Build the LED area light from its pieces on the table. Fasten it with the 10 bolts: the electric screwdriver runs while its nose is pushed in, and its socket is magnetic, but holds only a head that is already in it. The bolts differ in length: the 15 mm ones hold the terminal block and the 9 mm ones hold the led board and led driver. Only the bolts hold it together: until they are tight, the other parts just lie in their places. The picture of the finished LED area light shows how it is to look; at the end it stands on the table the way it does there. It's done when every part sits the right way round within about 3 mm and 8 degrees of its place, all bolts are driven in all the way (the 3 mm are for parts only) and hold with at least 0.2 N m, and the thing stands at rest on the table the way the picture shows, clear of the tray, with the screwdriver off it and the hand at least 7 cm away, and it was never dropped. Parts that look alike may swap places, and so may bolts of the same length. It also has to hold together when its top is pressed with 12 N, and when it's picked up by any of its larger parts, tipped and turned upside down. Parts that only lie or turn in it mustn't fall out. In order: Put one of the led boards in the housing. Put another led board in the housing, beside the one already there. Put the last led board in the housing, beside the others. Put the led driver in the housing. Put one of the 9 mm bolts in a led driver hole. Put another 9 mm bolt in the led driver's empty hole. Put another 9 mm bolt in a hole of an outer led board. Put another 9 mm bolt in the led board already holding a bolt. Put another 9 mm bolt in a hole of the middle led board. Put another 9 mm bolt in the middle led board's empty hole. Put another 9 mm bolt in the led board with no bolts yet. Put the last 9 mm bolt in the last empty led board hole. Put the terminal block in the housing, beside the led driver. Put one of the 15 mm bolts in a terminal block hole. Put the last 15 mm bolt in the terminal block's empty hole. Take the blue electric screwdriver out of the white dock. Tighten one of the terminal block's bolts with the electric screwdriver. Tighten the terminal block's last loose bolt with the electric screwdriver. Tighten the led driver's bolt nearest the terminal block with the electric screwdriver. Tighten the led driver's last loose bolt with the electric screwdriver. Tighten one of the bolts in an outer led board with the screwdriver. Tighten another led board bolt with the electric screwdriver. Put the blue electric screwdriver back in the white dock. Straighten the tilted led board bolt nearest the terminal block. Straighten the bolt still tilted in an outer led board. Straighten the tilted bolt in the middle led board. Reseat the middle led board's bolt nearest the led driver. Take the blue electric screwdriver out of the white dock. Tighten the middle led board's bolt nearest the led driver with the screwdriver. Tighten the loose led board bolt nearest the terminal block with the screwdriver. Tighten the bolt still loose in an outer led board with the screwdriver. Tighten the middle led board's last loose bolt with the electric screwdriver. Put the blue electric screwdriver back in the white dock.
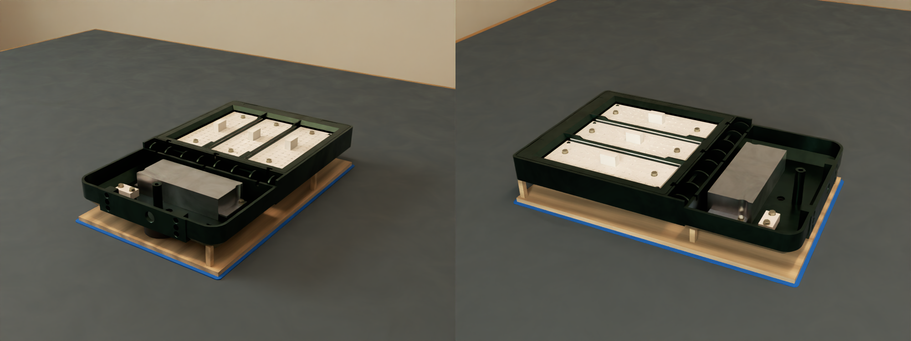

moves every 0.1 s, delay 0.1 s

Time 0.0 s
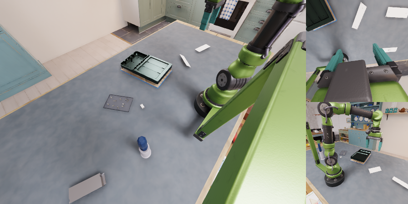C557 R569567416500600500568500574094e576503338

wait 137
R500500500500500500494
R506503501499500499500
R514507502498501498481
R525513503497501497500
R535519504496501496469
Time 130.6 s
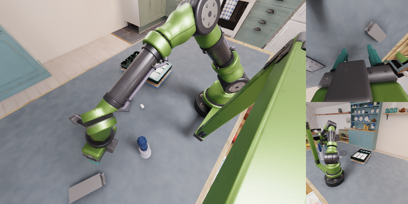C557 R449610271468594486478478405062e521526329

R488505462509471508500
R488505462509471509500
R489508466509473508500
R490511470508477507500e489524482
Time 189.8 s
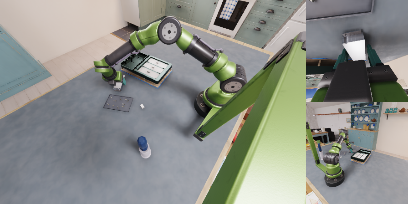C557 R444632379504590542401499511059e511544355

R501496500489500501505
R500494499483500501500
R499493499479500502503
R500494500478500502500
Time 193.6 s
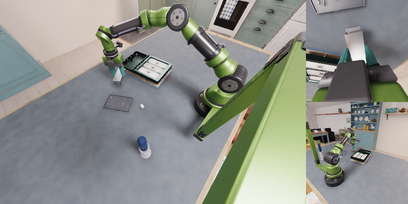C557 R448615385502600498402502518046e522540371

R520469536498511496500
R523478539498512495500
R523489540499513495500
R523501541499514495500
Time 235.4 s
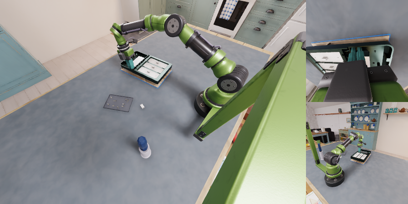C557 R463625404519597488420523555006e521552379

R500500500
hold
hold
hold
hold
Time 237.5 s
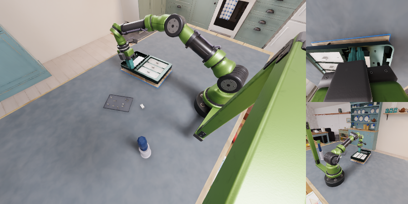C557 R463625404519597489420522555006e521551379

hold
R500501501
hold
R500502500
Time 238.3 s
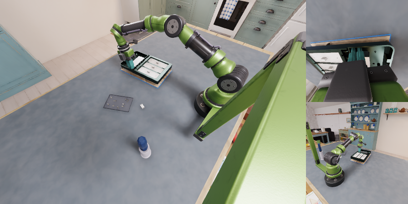C557 R463626405519597488420523555006e521552379

hold
R500501500
hold
hold
hold
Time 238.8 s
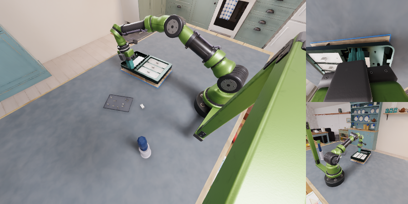C557 R463626405519597488420523555006e520552379

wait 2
R499501500
hold
R499502499
R499501499
R499501499500500500514
R499500499500500500504
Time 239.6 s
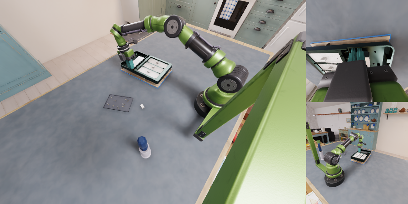C557 R463626405520597489420523555006e520552379

hold
hold
hold
hold
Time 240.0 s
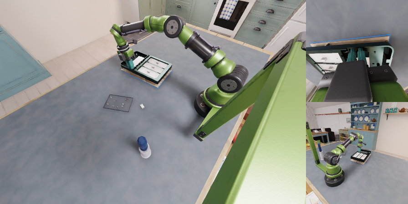C557 R463626405520597489420522555010e520552379

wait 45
R500499499
R500494500
R499487500
R497479501
R494475497501503501505
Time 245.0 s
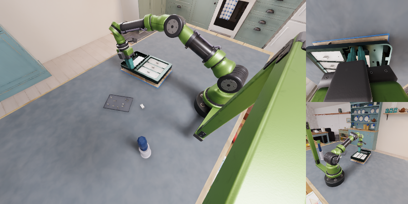C557 R463623404520597489420523555010e520552378

R488472485505512502500
R483472472508521503504
R481474465509527504500
R481477464509529505500
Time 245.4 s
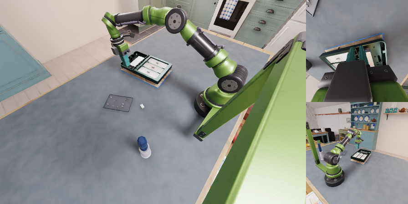C557 R457611396514599493433515573015e520545373

R481481465508530506500
R481485465508530507500
R482488465507530507500
R482491465506529507505
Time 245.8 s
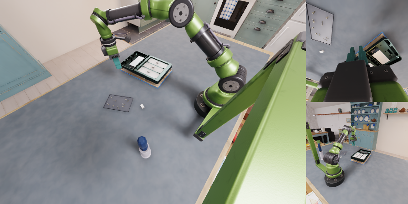C557 R448603381504600502470500595014e521536363

R483497466505530508500
R484503465505530509500
R484510465504530510500
R485516464503529511497
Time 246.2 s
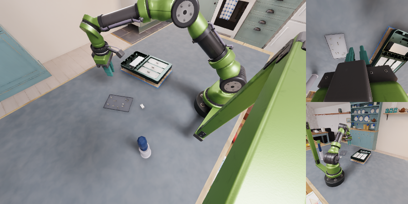C557 R441603366495599510514491599019e520531354

R487522464502529511500
R488526464502528511500e493504480
R487530466501527511500
R487532469500525511500
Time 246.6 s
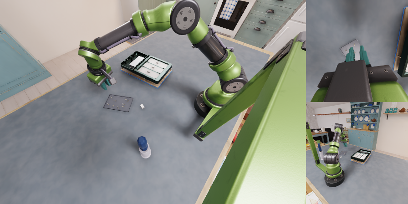C557 R434615349484597519558494581016e516532342

R490531477500519508500
R494527485500512506500
R496521493500506503500
R498516498
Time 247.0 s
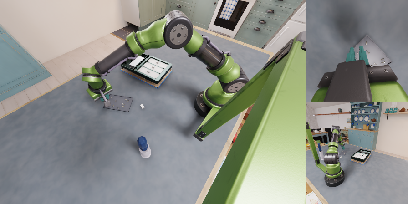C557 R431625342480595523573499568016e513536336

R499508500
R500502500500500501500
hold
hold
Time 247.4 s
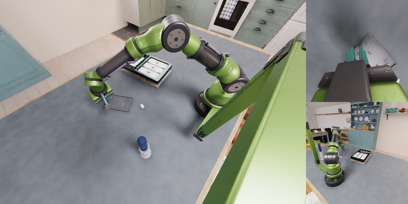C557 R431629342479595523574500567016e511538335

hold
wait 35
R501501499
R503502497
R504504495500501500500
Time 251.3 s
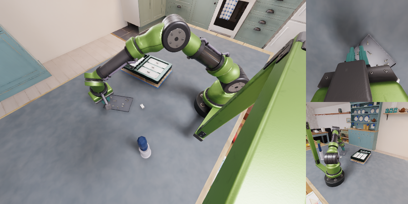C557 R431629342479595523574500567016e512538335

R503506497
R502507499
R501507499
R500505499
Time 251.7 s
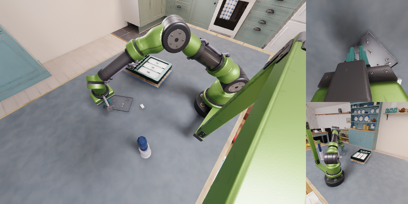C557 R432631341479595523575500567016e512538335

hold
R500501500
R500500500500500500494
hold
R500500500500500500494
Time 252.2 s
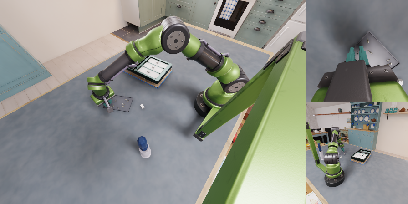C557 R432632341479595523575500567016e511539334

R500500500500500500497
hold
R500500500500500500497
hold
R500500500500500500497
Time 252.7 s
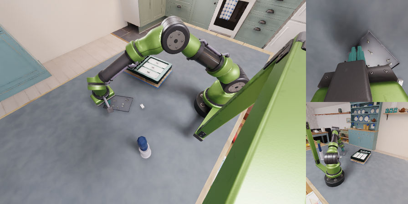C557 R432632341479595523575500567006e511539334

hold
hold
R500500500500500500504
hold
hold
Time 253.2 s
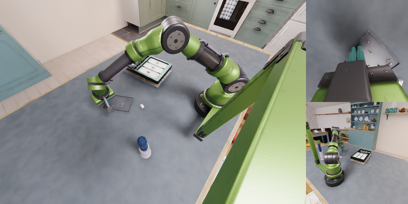C557 R432632341479595523575500567006e511539334

hold
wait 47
R500496500
R500488500
R501478503499501500500
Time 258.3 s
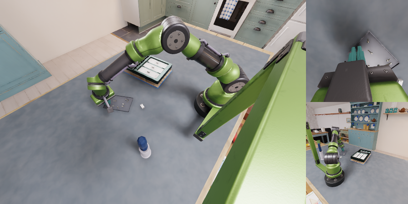C557 R432632341479595523575500567006e511539334

R503470511499505500500
R508470522498510499500
R515477535498515499500
R520484543498519499500
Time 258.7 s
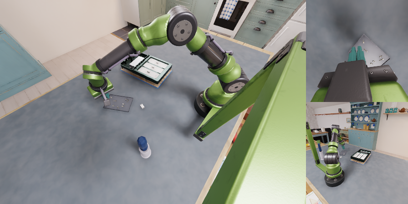C557 R435619347482596523581501559006e517531338

R521488547498521499500
R519490548498521498500
R519493548498521498500
R520494547499521499500
